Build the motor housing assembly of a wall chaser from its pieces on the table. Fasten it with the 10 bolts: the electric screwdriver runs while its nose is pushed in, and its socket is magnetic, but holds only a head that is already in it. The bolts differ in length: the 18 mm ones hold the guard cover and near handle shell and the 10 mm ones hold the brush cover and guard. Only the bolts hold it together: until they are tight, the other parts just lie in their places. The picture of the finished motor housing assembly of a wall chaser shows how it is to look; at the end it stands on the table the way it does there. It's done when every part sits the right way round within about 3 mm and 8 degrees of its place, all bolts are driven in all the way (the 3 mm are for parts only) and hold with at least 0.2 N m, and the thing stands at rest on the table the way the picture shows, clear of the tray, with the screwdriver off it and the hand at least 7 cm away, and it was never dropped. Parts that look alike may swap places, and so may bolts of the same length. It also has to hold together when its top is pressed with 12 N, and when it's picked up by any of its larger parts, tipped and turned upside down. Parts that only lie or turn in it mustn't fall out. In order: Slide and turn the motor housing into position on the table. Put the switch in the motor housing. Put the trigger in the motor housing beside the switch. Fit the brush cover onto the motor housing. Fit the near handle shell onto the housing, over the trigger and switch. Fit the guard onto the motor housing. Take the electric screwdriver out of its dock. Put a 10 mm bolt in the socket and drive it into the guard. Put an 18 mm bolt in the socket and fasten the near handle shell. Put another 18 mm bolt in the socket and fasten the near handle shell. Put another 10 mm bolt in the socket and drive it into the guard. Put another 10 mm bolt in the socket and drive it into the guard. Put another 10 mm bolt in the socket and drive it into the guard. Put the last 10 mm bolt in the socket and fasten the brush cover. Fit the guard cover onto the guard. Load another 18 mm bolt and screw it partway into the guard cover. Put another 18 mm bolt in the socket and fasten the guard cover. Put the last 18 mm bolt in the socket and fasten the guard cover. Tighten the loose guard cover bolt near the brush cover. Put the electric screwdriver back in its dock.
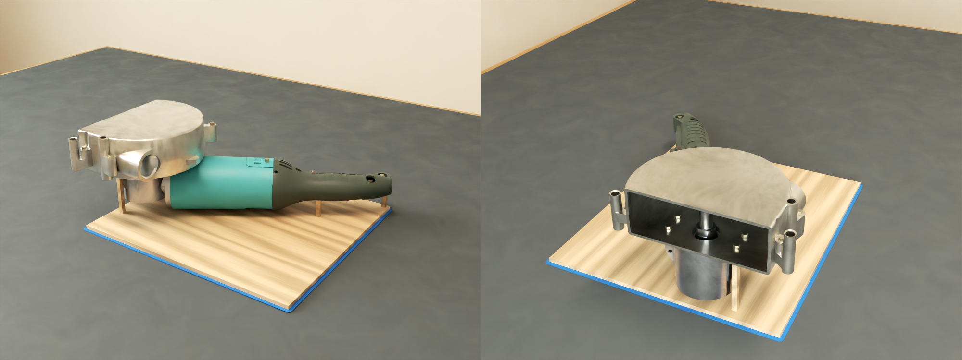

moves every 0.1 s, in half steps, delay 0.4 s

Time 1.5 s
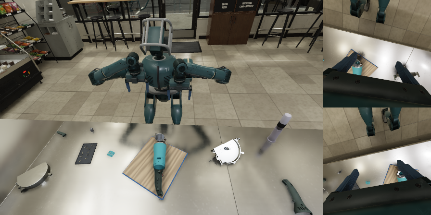C541 R455645454499600499599501490110e390625467 L519650435500600500600500491110e585625455

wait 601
R500498500 L500498500
R500490500 L500490500
R500478500e500478500 L500478500e500478500
R500466500e498462501 L500466500e502462499
R500454500e497450499 L500454500e502450499
R500448500e499446498 L500446500e502444499
R500438500e499438498 L500438500e500436500
R501432502e499430498 L500432500e501430497
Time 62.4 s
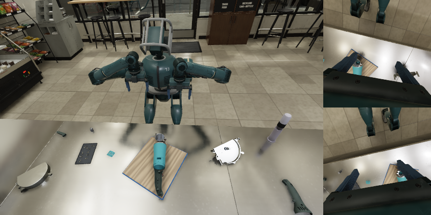C541 R455643454499600499599501490110e390623467 L519647435500600500600500490110e585623455

R501430502e498426496 L500430500e503428497
R500430500e497426493 L500430500e504426494
R500432500e496428491 L500432500e505428491
R500436500e492428488 L500436500e508430488
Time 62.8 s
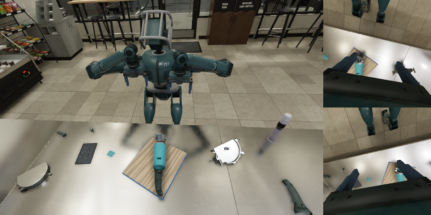C541 R455632453499600499599501490110e390611468 L519636435500600500600500490110e585611455

R500444500e492436486 L500446500e509436485
R499454498e490444483 L500452500e510444482
R499464498e490454483 L500464500e510456482
R500478500e490468483 L500478500e510468482
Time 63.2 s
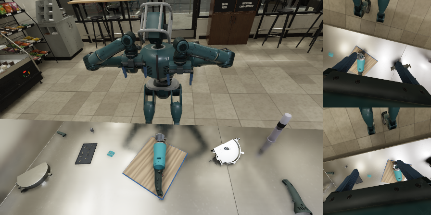C541 R455617454499600499599501490110e391597469 L519621435500600500600500491110e584597456

Re491482484 Le509482485
R500498500
hold
hold
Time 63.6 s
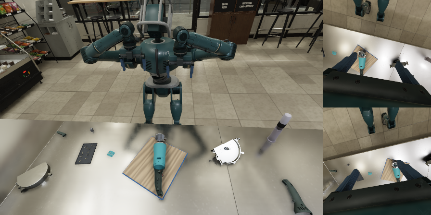C541 R455607454499600499599501490110e391587469 L519611435500600500600500490110e584587456

hold
hold
L500498500 B501499502
B508496512
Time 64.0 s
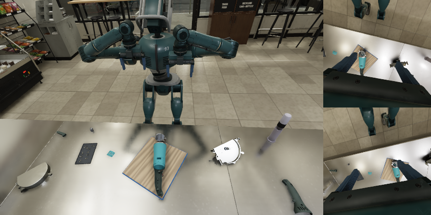C541 R455606454499600499599500490110e390585468 L519610435500600500600500490110e585585455

B519492529
B530487547
B537484558
B538483560
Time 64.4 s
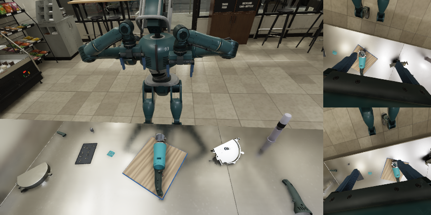C541 R455605454499600499600501490110e390585468 L519610435500600500600500491110e585585455

B535485553
B525489539
B513494521
hold
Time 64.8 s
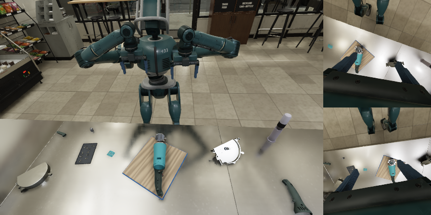C541 R460605439500600499600501502110e393585446 L525610429500600500600500503110e588585457

hold
hold
hold
hold
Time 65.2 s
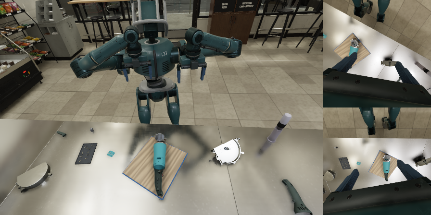C541 R466606425500600500599501514110e399585424 L532610422500600500599500515110e591585458

hold
hold
hold
hold
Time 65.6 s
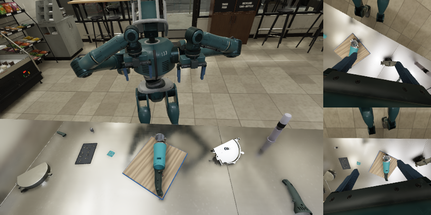C541 R466605426500600499599501514110e399585424 L532610423500600500599500514110e591585458

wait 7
R501502497500502500500
R503506492500510500500e494488507
R507512481500522500500e489476514
R508520470500538500500e489468518
R514528458500552500500e491464519
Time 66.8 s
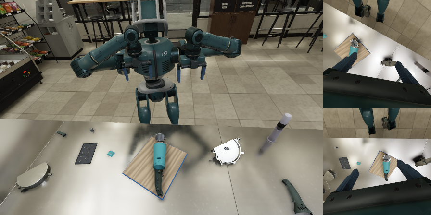C541 R466605426500600499599501514110e399585424 L532610423500600500599500514110e591585458

R518534448499562498500e500466515
R522536442499570498500
R523538441500574500500
R523540441500574500497
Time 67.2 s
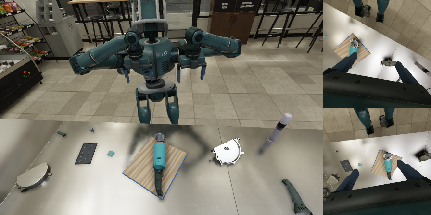C541 R467608422499600499600501498110e397581427 L532610423500600500599500514110e591585458

R522542443497572499500e524502491
R521544444497572499500
R521548444497572499500
R520550447500572500500
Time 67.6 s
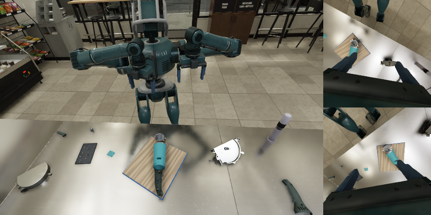C541 R471616411499600500587501451110e400577427 L532610423500600500599500514110e591585458

R516552449500572500500
R515550451499570498497
R517554450497572499500
R519556454498574501500e533514489
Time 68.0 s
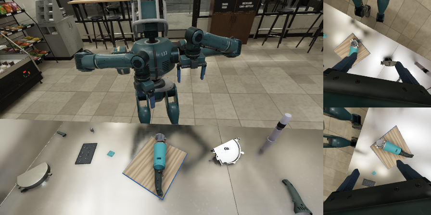C541 R475625399499600499550500414107e405578425 L532610423500600500599500514110e591585458

R516558458500572500500
R513558461499572498500
R511562462497572499500
R513562466498572501503
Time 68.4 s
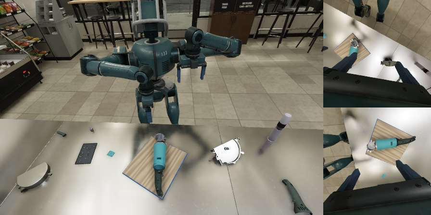C541 R479636389499600500500500400104e412583422 L532610423500600500599500514110e591585458

R514564467500572500500
R512568473499574498497
R511572475497574499500
R508572479498570501500
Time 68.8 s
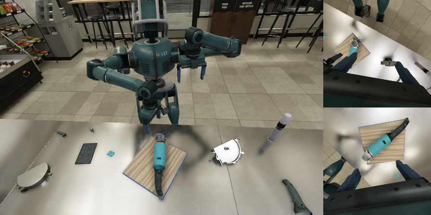C541 R482649380499600500449500414104e418587419 L532610423500600500599500514110e591585458

R507572481500566500500
R503574483499560498500e524532495
R502574486499548498500
R505568491500534500500
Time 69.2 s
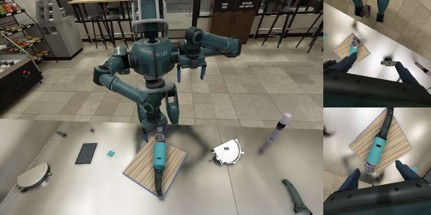C541 R484663375499600500412499453101e425594417 L532610423500600500599500514110e591585458

R504564494498520501500
R503556497
R499550498
R499544498500500500500
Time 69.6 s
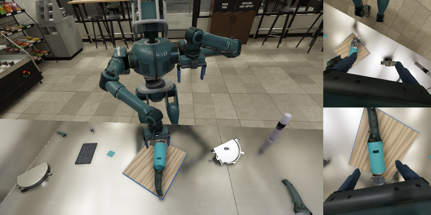C541 R486679371500600500400500494101e430602416 L532610423500600500599500514110e591585458

R501536497
R502528499
R500516500
R500508500
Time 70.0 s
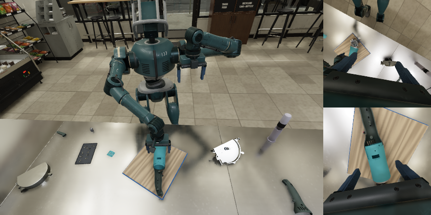C541 R486691370499600500400500503101e433610416 L532610423500600500599500514110e591585458

R500502500
hold
hold
R499500498
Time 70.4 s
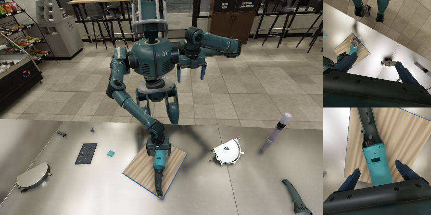C541 R486697370499600500400499503101e435614416 L532610423500600500599500514110e591585458

hold
hold
hold
hold
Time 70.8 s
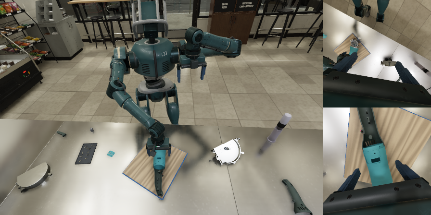C541 R486697370499600500400499503101e435614416 L532610423500600500599500514110e591585458

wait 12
R500504500
R499512503
R499522503
R499530503
R499534503
R501534502
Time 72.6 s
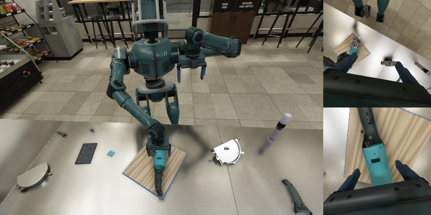C541 R486698370499600500400499503101e435614416 L532610423500600500599500514110e591585458

R500528500
R500522500
R499514498
R500510500
